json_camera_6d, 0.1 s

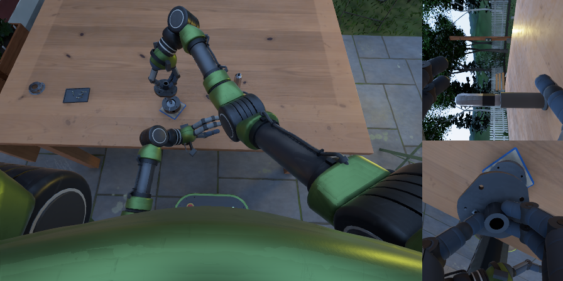R -177 -216 774, -16 49 86, 86 -37 37, 16, tips 0 -15 143, 12 18 145, -12 18 145. L 22 -52 765, 96 -28 10, -2 28 96, 95, tips 0 57 146, 12 -55 147, -12 -55 147. Base. Camera 825, 0 -36 -93
{"right": {"position": [-0.177, -0.216, 0.774], "rotation": [-0.494, -0.791, 0.361, 0.855, -0.367, 0.366], "gripper": 0.016, "thumb": [0.000, -0.015, 0.143], "index": [0.012, 0.018, 0.145], "middle": [-0.012, 0.018, 0.145]}, "left": {"position": [0.022, -0.052, 0.765], "rotation": [0.295, 0.919, -0.262, -0.017, 0.279, 0.960], "gripper": 0.095, "thumb": [0.000, 0.057, 0.146], "index": [0.012, -0.055, 0.147], "middle": [-0.012, -0.055, 0.147]}, "base": [0.000, 0.000, 0.000]}

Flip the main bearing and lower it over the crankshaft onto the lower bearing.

{"right": {"position": [-0.181, -0.215, 0.773], "rotation": [-0.490, -0.792, 0.364, 0.868, -0.406, 0.285], "gripper": 0.001, "thumb": [0.000, -0.001, 0.137], "index": [0.012, 0.005, 0.141], "middle": [-0.012, 0.002, 0.139]}, "left": {"position": [0.022, -0.052, 0.764], "rotation": [0.297, 0.919, -0.261, -0.016, 0.278, 0.960], "gripper": 0.095, "thumb": [0.000, 0.057, 0.145], "index": [0.012, -0.056, 0.147], "middle": [-0.012, -0.056, 0.147]}, "base": [0.000, 0.000, 0.000]}
